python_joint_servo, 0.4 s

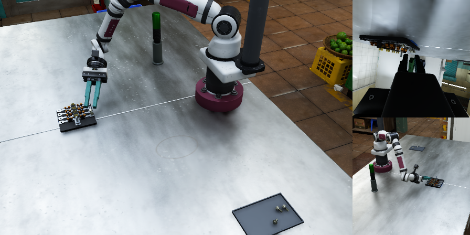R joints 38 69 82 39 91 -2, 444 -77 40, 36 83 -41, -93 37 -7, 16. Camera 518 875 728, -29 -72 -63, -93 37 0
arm.servo_j([0.667, 1.201, 1.426, 0.678, 1.582, -0.027])
arm.gripper.move(0.016)

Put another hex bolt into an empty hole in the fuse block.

arm.servo_j([0.590, 1.065, 1.667, 0.676, 1.532, -0.107])
arm.gripper.move(0.018)
